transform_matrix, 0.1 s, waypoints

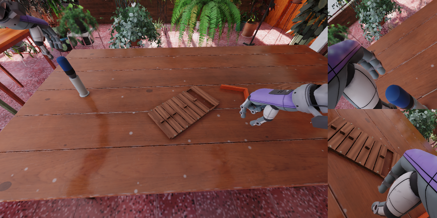R 483 -197 133, 1 0 -100, 71 71 0, 9, tips 15 30 124, 15 64 125, 7 44 74, -10 40 66. L 565 535 240, 6 2 -100, -96 -27 -6, 57, tips 15 -11 124, 21 -83 125, 4 -83 125, -13 -84 122. Base. Head 13 50. Camera 181 17 474, 63 14 -77, 22 -97 0
right matrix: -0.706 0.708 0.005 0.483 0.708 0.706 0.001 -0.197 -0.003 0.005 -1.000 0.133; gripper: 0.009; thumb: 0.015 0.030 0.124; index: 0.015 0.064 0.125; middle: 0.007 0.044 0.074; ring: -0.010 0.040 0.066
left matrix: 0.266 -0.962 0.057 0.565 -0.964 -0.265 0.016 0.535 0.000 -0.059 -0.998 0.240; gripper: 0.057; thumb: 0.015 -0.011 0.124; index: 0.021 -0.083 0.125; middle: 0.004 -0.083 0.125; ring: -0.013 -0.084 0.122
base: 0.000 0.000 0.000
head: 0.225 0.874

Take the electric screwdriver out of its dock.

right gripper: 0.008; index: 0.015 0.063 0.125; ring: -0.010 0.041 0.066
left matrix: 0.266 -0.962 0.056 0.565 -0.964 -0.265 0.016 0.535 -0.001 -0.058 -0.998 0.239; thumb: 0.016 -0.011 0.124; index: 0.022 -0.082 0.125; ring: -0.012 -0.083 0.122
head: 0.223 0.874
